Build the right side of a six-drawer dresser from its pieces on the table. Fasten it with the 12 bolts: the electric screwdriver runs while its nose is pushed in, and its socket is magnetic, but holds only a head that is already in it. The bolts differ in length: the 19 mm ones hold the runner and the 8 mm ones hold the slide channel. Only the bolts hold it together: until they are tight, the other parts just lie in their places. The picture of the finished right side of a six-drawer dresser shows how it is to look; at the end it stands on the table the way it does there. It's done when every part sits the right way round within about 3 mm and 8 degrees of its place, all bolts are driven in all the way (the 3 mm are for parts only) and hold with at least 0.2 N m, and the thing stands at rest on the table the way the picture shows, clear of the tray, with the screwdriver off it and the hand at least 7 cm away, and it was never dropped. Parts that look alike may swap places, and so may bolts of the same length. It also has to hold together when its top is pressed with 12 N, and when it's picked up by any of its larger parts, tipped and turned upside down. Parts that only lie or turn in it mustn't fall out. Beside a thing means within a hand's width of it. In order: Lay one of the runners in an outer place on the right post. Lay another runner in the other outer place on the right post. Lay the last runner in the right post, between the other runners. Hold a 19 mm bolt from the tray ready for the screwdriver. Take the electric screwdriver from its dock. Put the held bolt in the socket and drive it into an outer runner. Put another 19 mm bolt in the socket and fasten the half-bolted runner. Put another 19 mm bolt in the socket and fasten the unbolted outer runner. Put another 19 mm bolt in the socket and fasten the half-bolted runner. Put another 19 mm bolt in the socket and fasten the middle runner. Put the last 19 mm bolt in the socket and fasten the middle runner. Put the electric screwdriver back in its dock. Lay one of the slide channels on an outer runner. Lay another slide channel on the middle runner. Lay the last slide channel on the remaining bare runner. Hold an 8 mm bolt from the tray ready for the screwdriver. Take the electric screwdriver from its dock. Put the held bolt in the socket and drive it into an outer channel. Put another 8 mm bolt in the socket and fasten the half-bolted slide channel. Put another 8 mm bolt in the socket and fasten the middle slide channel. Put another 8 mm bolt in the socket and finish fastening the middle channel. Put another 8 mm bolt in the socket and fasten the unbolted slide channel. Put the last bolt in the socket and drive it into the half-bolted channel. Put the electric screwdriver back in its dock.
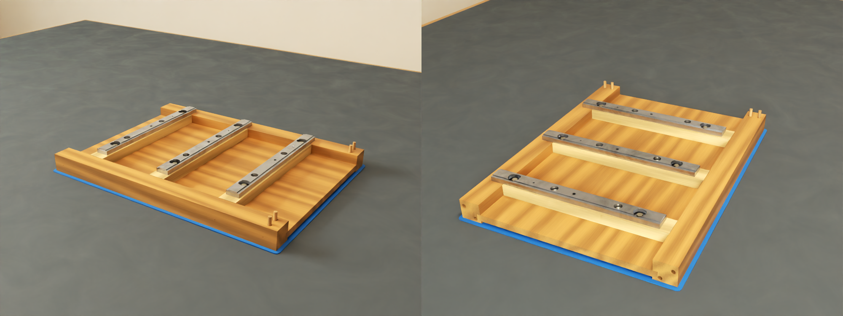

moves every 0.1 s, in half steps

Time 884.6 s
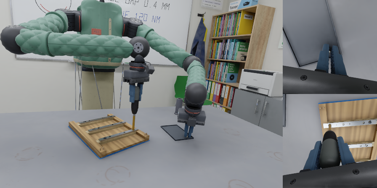C513 R500550426500600500435500424031e374494439 L562589432504597525599500483007e586511541

hold
hold
hold
hold
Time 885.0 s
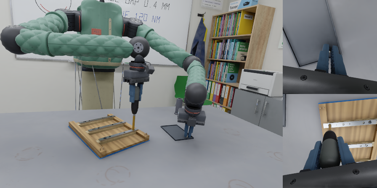C513 R500550426500600500435500424031e374494439 L562589431504597525599500483007e586511541

hold
hold
hold
L496494502
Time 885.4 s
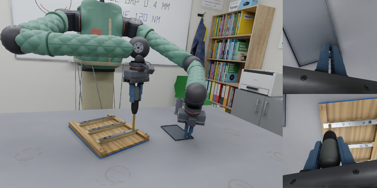C513 R500550426500600500435500424031e374494439 L562589432504597525599500483007e586511541

L494486507
L490482516
L487490524e504498503
L485502525
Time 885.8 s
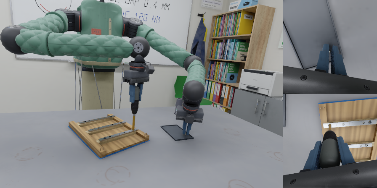C513 R500550426500600500435500424031e374494439 L561587435504597525599500483007e588510543

L492508515
L494508507
L496502502
hold
